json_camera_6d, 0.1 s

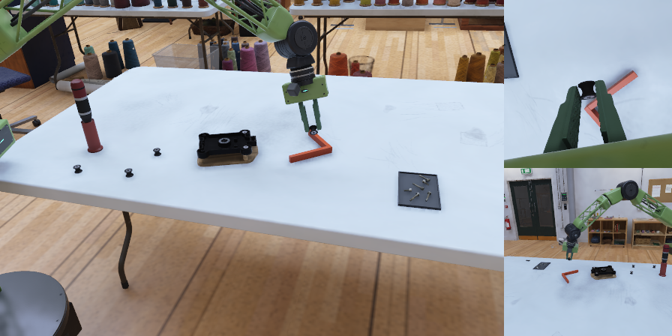R 165 -98 1194, 23 94 24, -95 16 26, 21. Base. Camera 653, -7 -85 -52
{"arm": {"position": [0.165, -0.098, 1.194], "rotation": [-0.205, 0.284, -0.937, -0.952, 0.164, 0.258], "gripper": 0.021}, "base": [0.000, 0.000, 0.000]}

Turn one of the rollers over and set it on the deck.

{"arm": {"position": [0.122, -0.114, 1.205], "rotation": [-0.261, 0.395, -0.881, -0.910, 0.203, 0.361], "gripper": 0.011}, "base": [0.000, 0.000, 0.000]}
